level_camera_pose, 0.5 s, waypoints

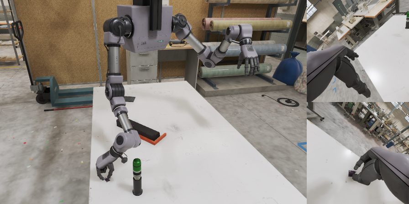R -222 815 781, 0 100 0, -98 0 -21, 4, tips 15 33 124, 22 60 125, 5 43 74, -11 40 66, -27 38 59. L 513 371 1154, 0 100 0, -10 0 100, 96, tips 15 12 123, 26 -105 124, 5 -106 125, -16 -106 122, -40 -102 103. Base. Camera 831, 1 45 89, 100 -2 0
R444704445500600500402500479004t500500500i500500500m500500500r500500500l500500500 L628593538500600500490500600096t500500500i500500500m500500500r500500500l500500500 B500500500

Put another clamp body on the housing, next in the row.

R444704445500600500402500479000t500505500i499496500l500500499
